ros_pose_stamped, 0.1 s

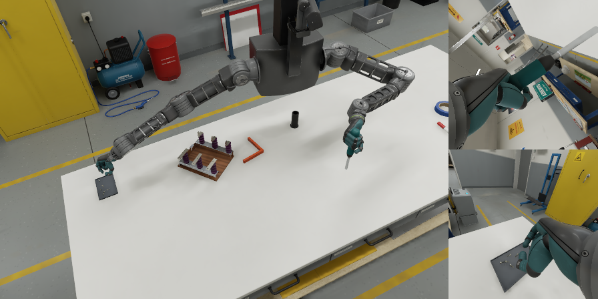R 228 -996 103, 27 -30 -92, -68 -73 4, 3, tips 18 34 107, 18 60 108, 6 43 74, -10 40 66. L 608 113 332, 99 14 -4, -14 99 3, 0, tips 36 -63 103, 20 -35 71, 5 -34 71, -9 -31 64. Base. Camera 1429 -539 1340, -69 9 -71, 20 98 -8
right_pose: {position: {x: 0.2285, y: -0.9957, z: 0.1026}, orientation: {x: 0.913, y: -0.353, z: 0.184, w: 0.094}}
right_gripper: {position: 0.0030}
right_thumb: {thumb_x: 0.0178, thumb_y: 0.0337, thumb_z: 0.1067}
right_index: {index_x: 0.0183, index_y: 0.0601, index_z: 0.1079}
right_middle: {middle_x: 0.0065, middle_y: 0.0432, middle_z: 0.0742}
right_ring: {ring_x: -0.0097, ring_y: 0.0398, ring_z: 0.0658}
left_pose: {position: {x: 0.6080, y: 0.1134, z: 0.3321}, orientation: {x: -0.039, y: 0.718, z: 0.057, w: 0.692}}
left_gripper: {position: 0.0000}
left_thumb: {thumb_x: 0.0358, thumb_y: -0.0629, thumb_z: 0.1032}
left_index: {index_x: 0.0197, index_y: -0.0355, index_z: 0.0710}
left_middle: {middle_x: 0.0054, middle_y: -0.0342, middle_z: 0.0705}
left_ring: {ring_x: -0.0090, ring_y: -0.0313, ring_z: 0.0644}
base: {forward: 0.0000, left: 0.0000, turn_left: 0.000}

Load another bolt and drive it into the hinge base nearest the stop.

right_pose: {position: {x: 0.2297, y: -0.9973, z: 0.0717}, orientation: {x: 0.912, y: -0.358, z: 0.178, w: 0.091}}
right_gripper: {position: 0.0031}
right_thumb: {thumb_x: 0.0176, thumb_y: 0.0339, thumb_z: 0.1065}
right_index: {index_x: 0.0183, index_y: 0.0595, index_z: 0.1080}
right_middle: {middle_x: 0.0062, middle_y: 0.0433, middle_z: 0.0737}
right_ring: {ring_x: -0.0098, ring_y: 0.0398, ring_z: 0.0659}
left_pose: {position: {x: 0.6080, y: 0.1134, z: 0.3023}, orientation: {x: -0.039, y: 0.720, z: 0.056, w: 0.691}}
left_thumb: {thumb_x: 0.0346, thumb_y: -0.0654, thumb_z: 0.1020}
left_index: {index_x: 0.0213, index_y: -0.0443, index_z: 0.0562}
left_middle: {middle_x: 0.0049, middle_y: -0.0453, middle_z: 0.0565}
left_ring: {ring_x: -0.0097, ring_y: -0.0422, ring_z: 0.0553}
